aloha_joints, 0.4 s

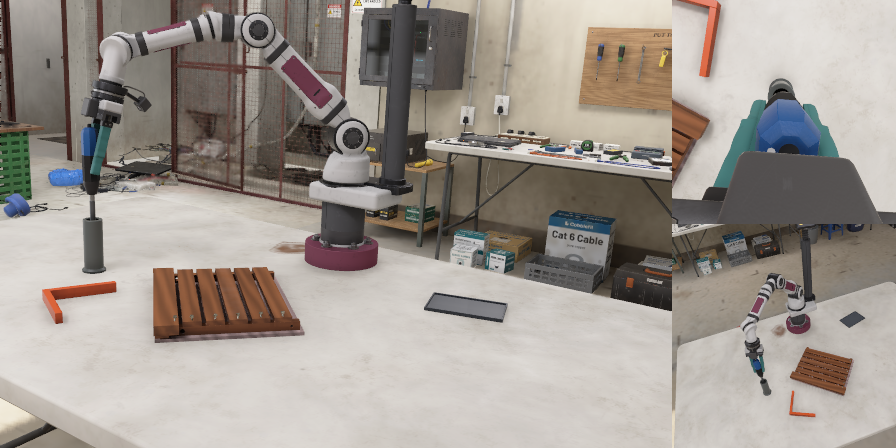R joints 42 39 68 -12 71 -48, 421 -343 219, 25 -7 -97, -28 -96 0, 31. Camera 1323 849 468, -81 -53 -24, -56 83 5
[0.735, 0.672, 1.192, -0.204, 1.237, -0.842, 0.39]

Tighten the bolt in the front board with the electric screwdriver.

[0.698, 0.623, 1.054, -0.294, 1.472, -0.925, 0.26]
